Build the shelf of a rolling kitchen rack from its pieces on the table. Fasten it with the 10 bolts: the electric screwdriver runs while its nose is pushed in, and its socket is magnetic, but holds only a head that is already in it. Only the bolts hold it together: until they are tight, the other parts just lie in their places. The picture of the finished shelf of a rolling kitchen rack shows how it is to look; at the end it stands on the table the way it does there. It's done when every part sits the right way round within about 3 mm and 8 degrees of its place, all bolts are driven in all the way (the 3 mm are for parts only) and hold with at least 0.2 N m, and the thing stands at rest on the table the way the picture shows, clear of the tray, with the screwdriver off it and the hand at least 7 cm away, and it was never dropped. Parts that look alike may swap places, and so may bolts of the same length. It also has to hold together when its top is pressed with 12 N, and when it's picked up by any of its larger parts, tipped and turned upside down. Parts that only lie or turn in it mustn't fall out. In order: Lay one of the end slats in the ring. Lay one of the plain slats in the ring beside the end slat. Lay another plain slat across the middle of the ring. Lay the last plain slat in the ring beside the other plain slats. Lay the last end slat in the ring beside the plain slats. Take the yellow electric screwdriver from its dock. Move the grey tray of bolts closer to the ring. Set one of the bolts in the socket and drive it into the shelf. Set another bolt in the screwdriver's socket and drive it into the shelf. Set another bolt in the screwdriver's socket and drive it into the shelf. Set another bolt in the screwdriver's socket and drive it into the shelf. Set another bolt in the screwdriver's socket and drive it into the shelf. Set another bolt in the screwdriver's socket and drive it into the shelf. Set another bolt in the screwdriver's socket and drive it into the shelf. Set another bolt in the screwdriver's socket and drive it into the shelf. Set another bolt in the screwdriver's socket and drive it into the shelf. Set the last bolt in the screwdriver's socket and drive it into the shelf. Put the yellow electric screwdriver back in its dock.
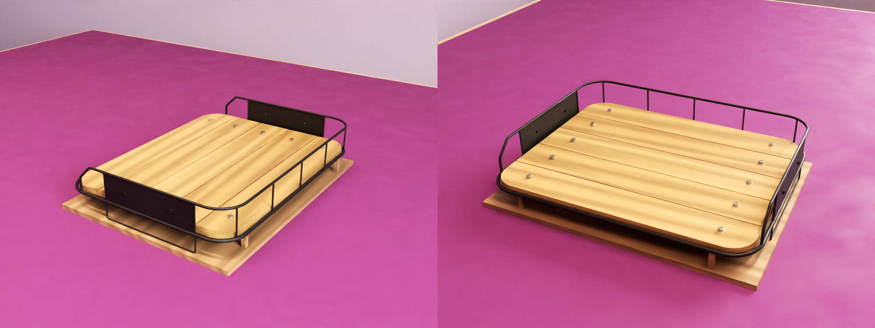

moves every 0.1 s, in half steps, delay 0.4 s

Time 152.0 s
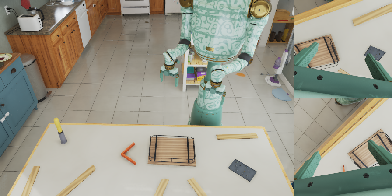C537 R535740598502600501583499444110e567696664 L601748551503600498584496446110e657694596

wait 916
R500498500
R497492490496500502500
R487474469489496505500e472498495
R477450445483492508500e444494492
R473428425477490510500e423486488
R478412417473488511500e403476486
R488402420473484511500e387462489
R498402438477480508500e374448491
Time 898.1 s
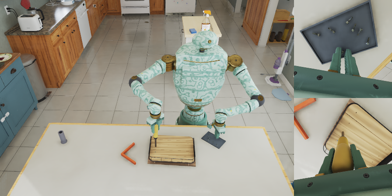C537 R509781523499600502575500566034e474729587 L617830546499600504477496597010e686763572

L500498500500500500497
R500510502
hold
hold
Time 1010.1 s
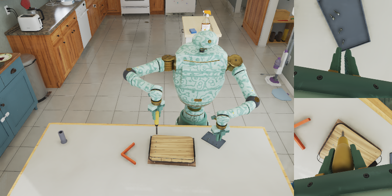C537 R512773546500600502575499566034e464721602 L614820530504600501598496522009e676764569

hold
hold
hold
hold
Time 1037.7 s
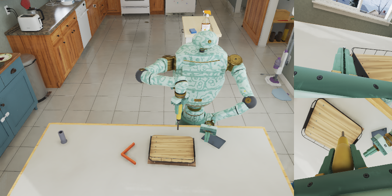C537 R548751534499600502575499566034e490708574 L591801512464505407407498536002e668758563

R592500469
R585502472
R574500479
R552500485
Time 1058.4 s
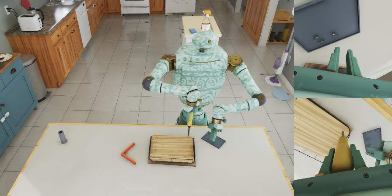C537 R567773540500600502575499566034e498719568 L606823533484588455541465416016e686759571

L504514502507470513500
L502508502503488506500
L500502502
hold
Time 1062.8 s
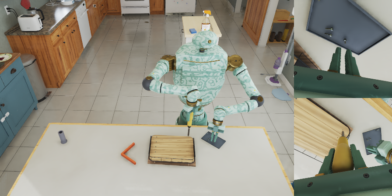C537 R568773540500600502575499566034e498719568 L607827535486591460593498463011e687767577

hold
hold
hold
hold
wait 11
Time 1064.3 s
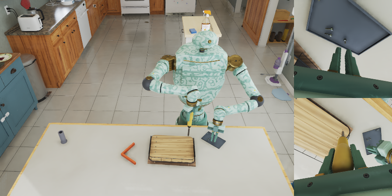C537 R568773540500600502575499566034e498719568 L607827535486591460593498463011e687767577

hold
hold
hold
hold
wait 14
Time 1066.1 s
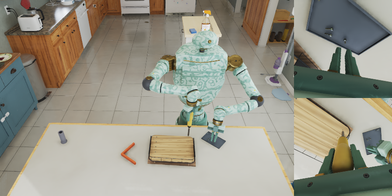C537 R568773540500600502575499566034e498719568 L607827535486591460593498463011e687767577

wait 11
R500498502
R500504502
R500508502
R498510502
R498510502
R500508502
R500508502
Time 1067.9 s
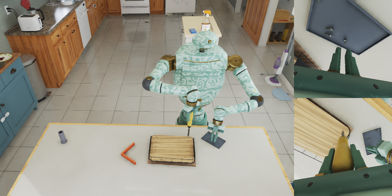C537 R567773541500600502575499566034e498719568 L607827535486591460593498463011e687767577

R500510502
R500510502
R500508502
R500508502
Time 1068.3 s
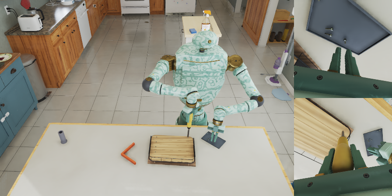C537 R567776541500600502575499566034e498721568 L607827535486591460593498463011e687767577

R498510504
R498510504
R500510502
R500510502
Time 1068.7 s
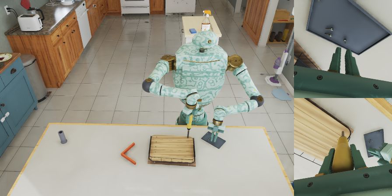C537 R567779541500600502575499566034e498723568 L607827535486591460593498463011e687767577

hold
hold
hold
hold
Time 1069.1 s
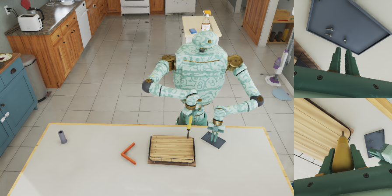C537 R567781541500600501575499566034e498724568 L607826535486591460593498463011e687767577

hold
hold
R500508502e504464498
hold
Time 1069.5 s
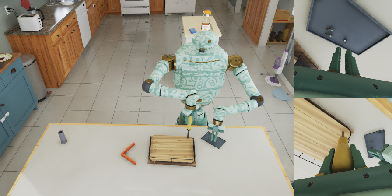C537 R567781541500600501575499566034e498724568 L607827535486591460593498463011e687767577

R498508502
L500500500500500498503
R498508502
L500498500500500500495
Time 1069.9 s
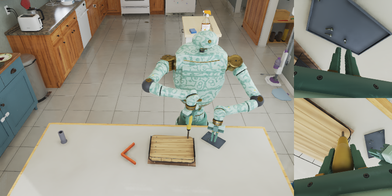C537 R567781541500600501575499566034e498721568 L607826535486591460593498463011e687767577

R500510502
hold
hold
L500500500500498500500
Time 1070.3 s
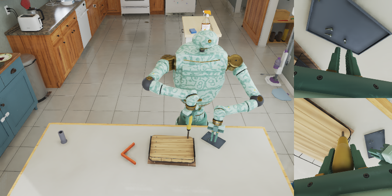C537 R567781541500600501575499566034e498719568 L607827535487591460593497463014e687766577

L500504500500490500500
L502508500498480500500
R498508502 L504512498498472500500
L504516498498466500500
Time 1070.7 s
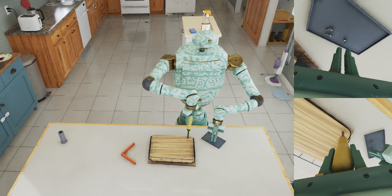C537 R567781541500600501575499566034e498719568 L607826535487591460593497463008e687766577

R498508502 L502518500498474500500
R498510502 L500516500500490500503
L500512500500498500503
hold
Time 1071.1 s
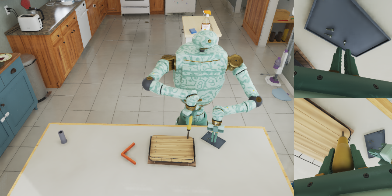C537 R567781541500600501575499566034e498719568 L608828534492590458597497476008e685769578

L500500504508500499496
L499502506520500496500
L501506508537500494500
L503506514551500491500
